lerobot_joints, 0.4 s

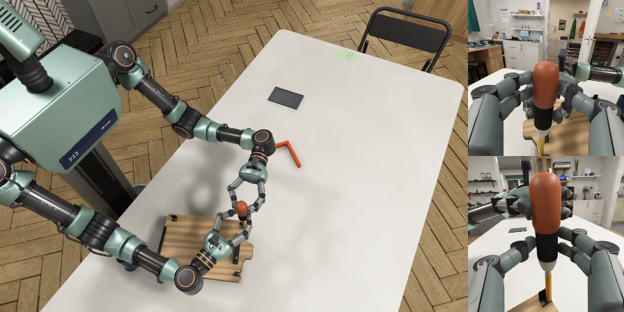R joints 34 -7 58 87 -78 2, 624 57 208, 14 99 5, 99 -14 0, 26, tips 0 -21 145, 12 22 147, -12 22 147. L joints 31 8 74 94 -81 16, 624 69 254, 20 -98 -2, -98 -20 1, 27, tips 0 22 144, 12 -22 146, -12 -23 146. Torso joints 671. Base. Camera 833 -250 1088, -32 46 -83, 86 51 -5
{"right_j1.pos": 34.1, "right_j2.pos": -7.0, "right_j3.pos": 58.3, "right_j4.pos": 86.7, "right_j5.pos": -78.2, "right_j6.pos": 1.6, "right_grip.pos": 20, "right_thumb_x.pos": 0.0, "right_thumb_y.pos": -20.6, "right_thumb_z.pos": 145.0, "right_index_x.pos": 11.5, "right_index_y.pos": 22.5, "right_index_z.pos": 147.2, "right_middle_x.pos": -11.5, "right_middle_y.pos": 22.1, "right_middle_z.pos": 146.6, "left_j1.pos": 31.5, "left_j2.pos": 7.9, "left_j3.pos": 73.9, "left_j4.pos": 93.6, "left_j5.pos": -81.2, "left_j6.pos": 15.9, "left_grip.pos": 22, "left_thumb_x.pos": 0.0, "left_thumb_y.pos": 21.9, "left_thumb_z.pos": 144.2, "left_index_x.pos": 11.5, "left_index_y.pos": -22.5, "left_index_z.pos": 146.1, "left_middle_x.pos": -11.5, "left_middle_y.pos": -22.7, "left_middle_z.pos": 145.9, "t1.pos": 671.2, "forward.pos": 0.0, "left.pos": 0.0, "turn_left.pos": 0.0}

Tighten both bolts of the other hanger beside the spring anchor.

{"right_j1.pos": 34.4, "right_j2.pos": -7.1, "right_j3.pos": 58.1, "right_j4.pos": 86.6, "right_j5.pos": -78.6, "right_j6.pos": 1.7, "right_grip.pos": 34, "right_thumb_x.pos": 0.0, "right_thumb_y.pos": -31.0, "right_thumb_z.pos": 145.0, "right_index_x.pos": 11.5, "right_index_y.pos": 30.0, "right_index_z.pos": 147.1, "right_middle_x.pos": -11.5, "right_middle_y.pos": 29.6, "right_middle_z.pos": 146.5, "left_j1.pos": 31.1, "left_j2.pos": 7.8, "left_j3.pos": 74.8, "left_j4.pos": 93.5, "left_j5.pos": -80.6, "left_j6.pos": 16.0, "left_grip.pos": 10, "left_thumb_x.pos": 0.0, "left_thumb_y.pos": -9.8, "left_thumb_z.pos": 128.4, "left_index_x.pos": 11.5, "left_index_y.pos": 1.7, "left_index_z.pos": 137.0, "left_middle_x.pos": -11.5, "left_middle_y.pos": 2.9, "left_middle_z.pos": 135.6, "t1.pos": 671.3, "forward.pos": 0.0, "left.pos": 0.0, "turn_left.pos": 0.0}
